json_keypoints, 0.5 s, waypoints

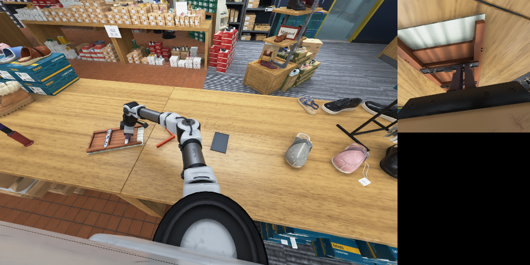R 679 526 50, -17 42 -89, -90 -43 -3, 6. Base. Head 9 50. Camera 246 12 692, 64 10 -77, 16 -99 0
{"arm": {"points": [699.8, 476.4, 156.7, 691.0, 532.2, 50.0, 667.5, 520.8, 49.2]}, "base": [0.0, 0.0, 0.000], "head": [0.156, 0.871]}

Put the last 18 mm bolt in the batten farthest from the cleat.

{"arm": {"points": [698.9, 476.3, 154.5, 687.3, 530.7, 47.7, 669.2, 521.9, 47.1]}, "base": [0.0, 0.2, 0.000]}
